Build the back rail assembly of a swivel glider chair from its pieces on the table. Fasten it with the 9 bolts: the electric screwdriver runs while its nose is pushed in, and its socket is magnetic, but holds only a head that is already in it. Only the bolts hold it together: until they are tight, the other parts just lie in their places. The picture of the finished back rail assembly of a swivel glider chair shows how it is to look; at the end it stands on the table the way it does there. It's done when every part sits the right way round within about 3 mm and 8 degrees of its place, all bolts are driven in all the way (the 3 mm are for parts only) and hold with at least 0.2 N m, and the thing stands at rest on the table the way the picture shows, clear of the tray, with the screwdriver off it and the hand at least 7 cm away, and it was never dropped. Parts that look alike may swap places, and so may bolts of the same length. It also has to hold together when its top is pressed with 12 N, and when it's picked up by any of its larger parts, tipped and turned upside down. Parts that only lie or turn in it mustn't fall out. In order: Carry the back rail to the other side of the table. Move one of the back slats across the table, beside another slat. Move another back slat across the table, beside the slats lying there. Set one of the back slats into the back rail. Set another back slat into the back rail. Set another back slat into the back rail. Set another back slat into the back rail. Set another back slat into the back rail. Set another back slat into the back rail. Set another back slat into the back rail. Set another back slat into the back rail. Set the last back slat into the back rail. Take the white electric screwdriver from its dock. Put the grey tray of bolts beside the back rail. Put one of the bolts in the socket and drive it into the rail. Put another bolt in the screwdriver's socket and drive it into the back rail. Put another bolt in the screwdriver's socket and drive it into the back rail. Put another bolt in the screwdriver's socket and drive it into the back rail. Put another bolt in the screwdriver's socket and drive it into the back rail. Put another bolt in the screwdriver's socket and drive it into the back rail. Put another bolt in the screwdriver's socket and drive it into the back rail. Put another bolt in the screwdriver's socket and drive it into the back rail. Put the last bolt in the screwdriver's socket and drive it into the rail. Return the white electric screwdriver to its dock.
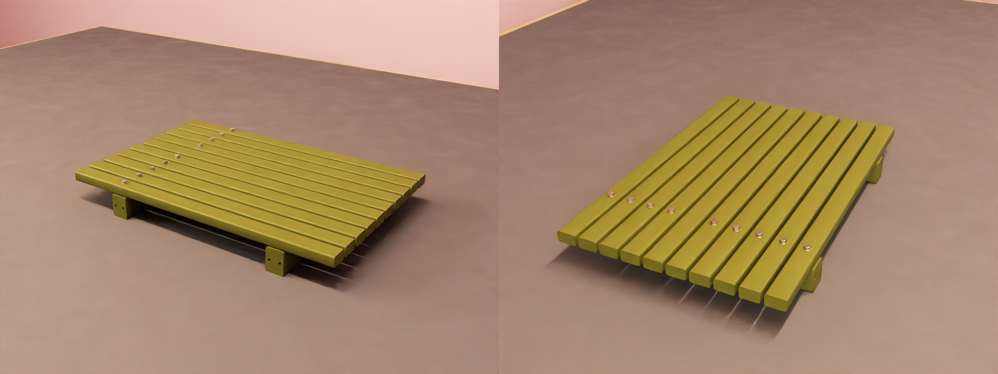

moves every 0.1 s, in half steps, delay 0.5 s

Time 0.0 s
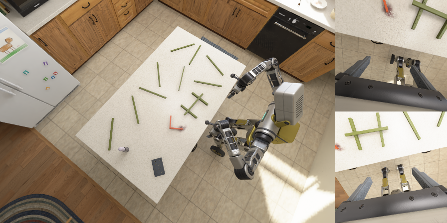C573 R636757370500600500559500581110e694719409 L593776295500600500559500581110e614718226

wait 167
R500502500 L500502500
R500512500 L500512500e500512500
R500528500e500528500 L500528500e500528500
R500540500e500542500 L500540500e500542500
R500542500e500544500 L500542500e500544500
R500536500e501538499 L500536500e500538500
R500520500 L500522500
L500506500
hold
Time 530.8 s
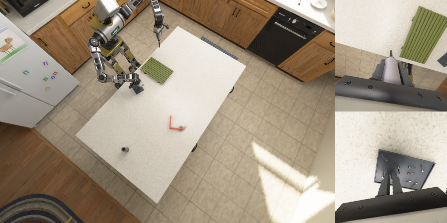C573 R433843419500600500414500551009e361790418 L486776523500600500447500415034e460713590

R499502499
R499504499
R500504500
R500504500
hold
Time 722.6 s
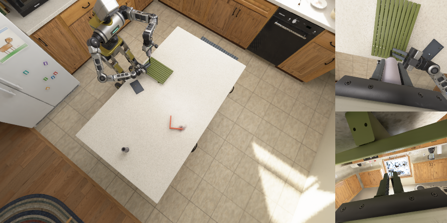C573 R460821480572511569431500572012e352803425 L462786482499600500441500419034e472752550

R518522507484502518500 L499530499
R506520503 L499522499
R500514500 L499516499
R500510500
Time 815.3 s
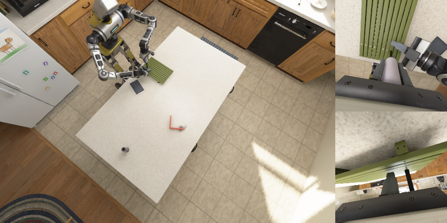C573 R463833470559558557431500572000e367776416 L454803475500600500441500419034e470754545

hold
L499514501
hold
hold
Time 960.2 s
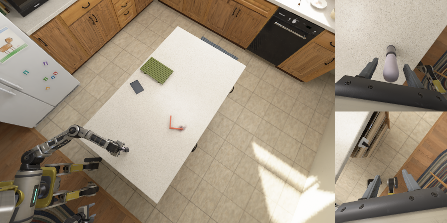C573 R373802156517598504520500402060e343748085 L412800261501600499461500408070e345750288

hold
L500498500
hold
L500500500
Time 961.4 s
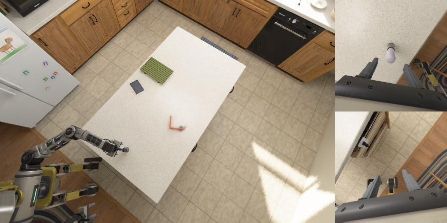C573 R373802156517598504520500402060e343748085 L412785261499600500461500408070e347745285

hold
hold
hold
hold
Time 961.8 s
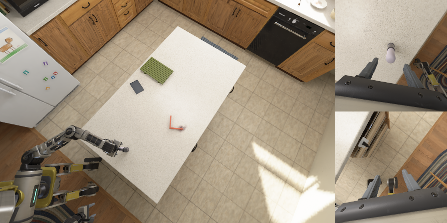C573 R373802156517598504520500402060e343748085 L412785261500600500461500408070e347745285

done
